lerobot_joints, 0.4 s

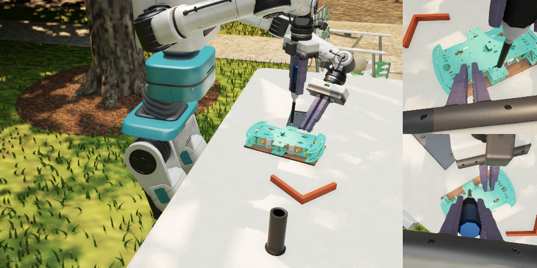R joints 109 5 -107 90 -71 75 43, 419 35 193, 1 1 -100, 60 -80 0, 28. L joints 72 21 -89 60 -56 75 -95, 467 5 74, -38 -60 -71, -84 54 0, 9. Torso joints 361. Base. Camera 451 -1186 658, -25 85 -47, 96 27 -1
{"right_j1.pos": 109.1, "right_j2.pos": 5.2, "right_j3.pos": -107.2, "right_j4.pos": 90.2, "right_j5.pos": -70.9, "right_j6.pos": 74.6, "right_j7.pos": 42.6, "right_grip.pos": 22, "left_j1.pos": 71.6, "left_j2.pos": 20.6, "left_j3.pos": -89.4, "left_j4.pos": 59.8, "left_j5.pos": -55.7, "left_j6.pos": 74.9, "left_j7.pos": -94.5, "left_grip.pos": 7, "t1.pos": 360.7, "forward.pos": 0.0, "left.pos": 0.0, "turn_left.pos": 0.0}

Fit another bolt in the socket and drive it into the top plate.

{"right_j1.pos": 110.2, "right_j2.pos": 5.4, "right_j3.pos": -106.1, "right_j4.pos": 89.6, "right_j5.pos": -69.7, "right_j6.pos": 76.3, "right_j7.pos": 41.7, "right_grip.pos": 14, "left_j1.pos": 71.6, "left_j2.pos": 20.6, "left_j3.pos": -89.4, "left_j4.pos": 59.9, "left_j5.pos": -55.7, "left_j6.pos": 74.9, "left_j7.pos": -94.5, "left_grip.pos": 7, "t1.pos": 360.8, "forward.pos": 0.0, "left.pos": -0.1, "turn_left.pos": 0.0}
